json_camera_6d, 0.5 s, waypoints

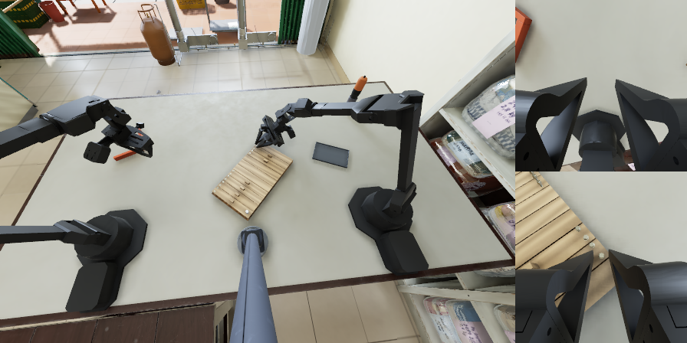R 3 -118 783, -63 55 55, -30 -82 48, 18. L -385 -60 615, 0 49 87, 92 35 -19, 34. Head -6 60. Camera 652, 0 -50 -87
{"right": {"position": [0.003, -0.118, 0.783], "rotation": [-0.716, -0.140, -0.684, -0.301, -0.822, 0.483], "gripper": 0.018}, "left": {"position": [-0.385, -0.060, 0.615], "rotation": [0.395, -0.799, 0.453, 0.919, 0.346, -0.191], "gripper": 0.034}, "head": [-0.099, 1.047]}

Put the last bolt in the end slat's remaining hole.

{"right": {"position": [0.003, -0.127, 0.773], "rotation": [-0.718, -0.133, -0.683, -0.304, -0.823, 0.480], "gripper": 0.018}, "left": {"position": [-0.385, -0.059, 0.615], "rotation": [0.405, -0.789, 0.463, 0.914, 0.353, -0.197], "gripper": 0.033}, "head": [-0.098, 1.046]}
